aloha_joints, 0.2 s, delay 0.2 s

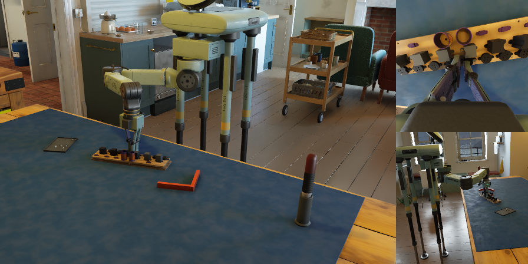R joints 65 89 -85 126 -90 92 -128, 623 -12 41, 4 1 -100, 15 -99 -1, 6. Torso joints 604. Base. Camera 1718 994 707, -79 -49 -37, -54 84 2
[1.141, 1.550, -1.490, 2.205, -1.568, 1.614, -2.231, 0.05, 0.604, 0.000, 0.000, 0.000]

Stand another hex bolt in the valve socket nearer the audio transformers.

[1.141, 1.550, -1.490, 2.204, -1.568, 1.614, -2.233, 0.08, 0.604, 0.000, 0.000, 0.000]
